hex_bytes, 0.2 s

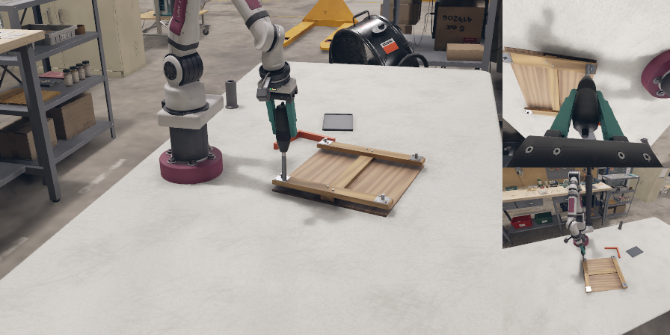R 62 496 1308, 13 96 24, -88 1 47, 36. Camera 1419, -1 41 91, 100 4 0

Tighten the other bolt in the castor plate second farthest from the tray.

800800800800800800ADF
